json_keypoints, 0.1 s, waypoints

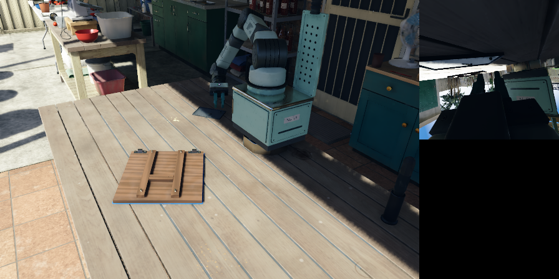R 17 -358 50, 43 75 -50, -87 49 -1, 24. Camera 830 963 729, -43 -75 -49, -87 50 0
{"arm": {"points": [-33.6, -448.5, 110.5, 36.7, -369.1, 50.2, -1.7, -347.6, 49.7]}}

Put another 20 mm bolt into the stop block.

{"arm": {"points": [-46.3, -452.4, 98.6, 23.7, -373.1, 38.0, -14.6, -351.5, 37.9]}}
